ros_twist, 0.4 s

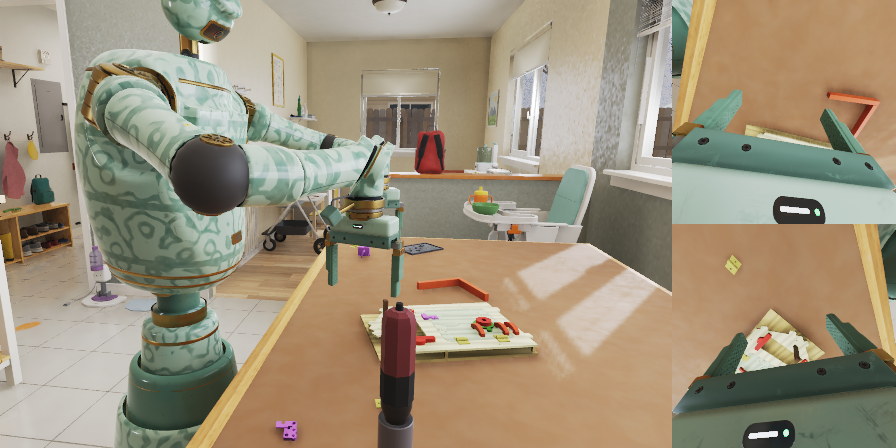R 454 -189 152, 0 0 -100, -94 34 0, 110. L 453 190 152, 0 0 -100, 94 34 -1, 110. Base. Camera 514 -922 410, -14 97 -20, 99 15 0

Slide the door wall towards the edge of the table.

right_twist: {linear: {x: 0.000, y: 0.000, z: 0.000}, angular: {x: 0.00, y: 0.00, z: 0.00}}
right_gripper: {position: 0.110}
left_twist: {linear: {x: 0.000, y: 0.000, z: 0.000}, angular: {x: 0.00, y: 0.00, z: 0.00}}
left_gripper: {position: 0.110}
cmd_vel: {linear: {x: -0.019, y: -0.248}, angular: {z: 0.005}}
